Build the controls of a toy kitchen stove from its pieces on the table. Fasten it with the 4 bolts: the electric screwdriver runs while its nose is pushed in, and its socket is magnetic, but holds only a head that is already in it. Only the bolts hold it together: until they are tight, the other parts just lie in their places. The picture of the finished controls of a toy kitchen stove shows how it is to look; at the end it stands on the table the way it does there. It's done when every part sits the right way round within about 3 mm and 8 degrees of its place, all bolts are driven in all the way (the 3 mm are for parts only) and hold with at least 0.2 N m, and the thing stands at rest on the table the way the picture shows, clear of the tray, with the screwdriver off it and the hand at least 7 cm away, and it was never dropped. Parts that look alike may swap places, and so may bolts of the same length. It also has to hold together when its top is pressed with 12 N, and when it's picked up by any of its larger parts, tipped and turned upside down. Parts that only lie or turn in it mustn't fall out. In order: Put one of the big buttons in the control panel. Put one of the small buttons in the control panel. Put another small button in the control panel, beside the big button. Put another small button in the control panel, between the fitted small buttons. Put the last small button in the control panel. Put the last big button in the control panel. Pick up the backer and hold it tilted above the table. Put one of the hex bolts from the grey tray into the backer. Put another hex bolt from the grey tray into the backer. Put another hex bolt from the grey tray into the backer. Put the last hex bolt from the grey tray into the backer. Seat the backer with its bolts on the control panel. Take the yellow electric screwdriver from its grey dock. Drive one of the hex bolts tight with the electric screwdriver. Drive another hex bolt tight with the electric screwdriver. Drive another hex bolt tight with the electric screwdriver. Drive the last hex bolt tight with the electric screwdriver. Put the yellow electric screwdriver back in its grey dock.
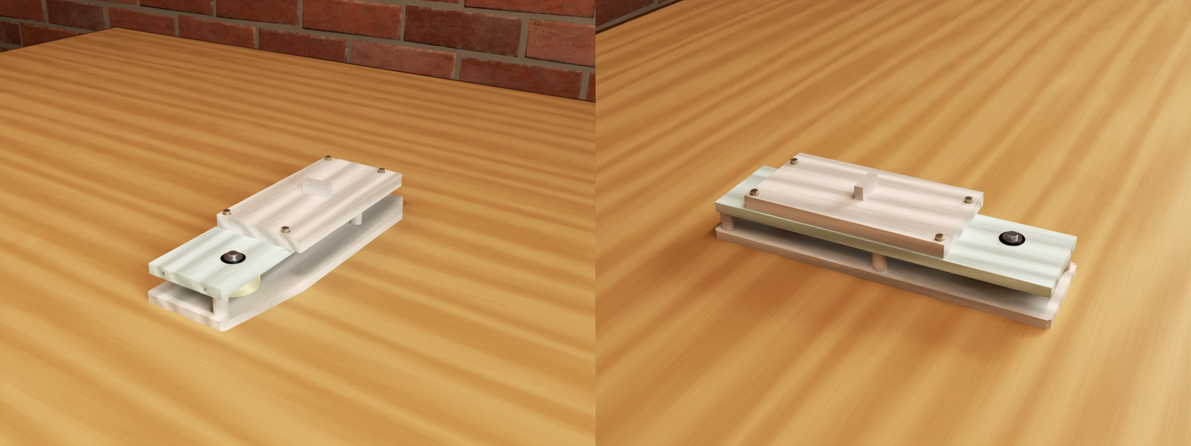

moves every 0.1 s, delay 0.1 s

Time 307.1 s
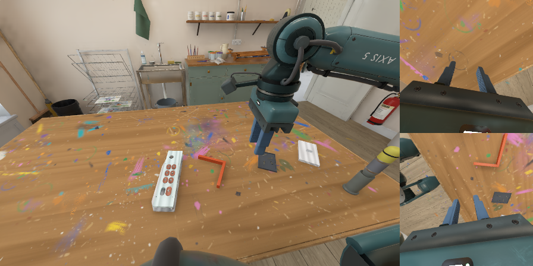C537 R537559312500600501502499600033e609518295 L332598287501600500580499440050e368543220

L452507482500491500500
L456507484500491501500e501499517
L463507485500493501500
L469507487499494501500
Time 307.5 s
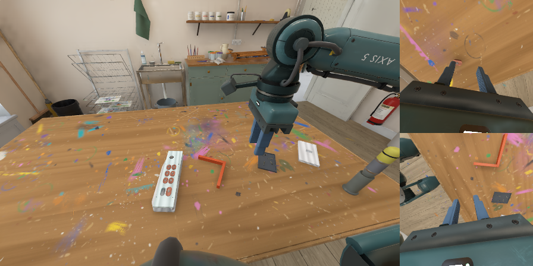C537 R537560312500600501502499600033e609518295 L314603279502600500587499450050e368544227

L476509490499496501500
L486512494500497501500
L494513496
L498512499
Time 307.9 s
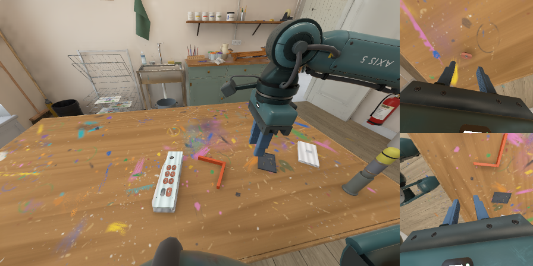C537 R537560312500600501502499600033e609518295 L308607276501600500589499455050e369546233

L500509501
hold
hold
hold
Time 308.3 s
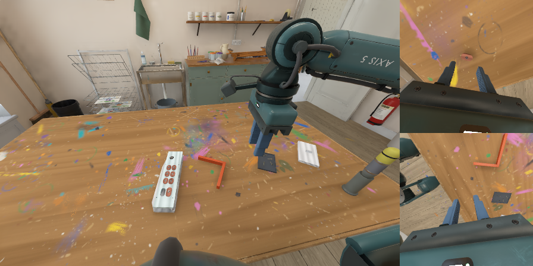C537 R537560312500600501502499600033e609518295 L308609276501600500589499454050e369547233

L500500500
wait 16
L500503501
L501509501
L501515502500501500500
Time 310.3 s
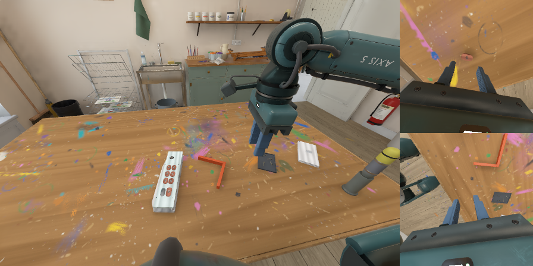C537 R537560312500600501502499600033e609518295 L308610276501600500589499454050e369547233

L500520503
L500522503
L501522501
L500518500
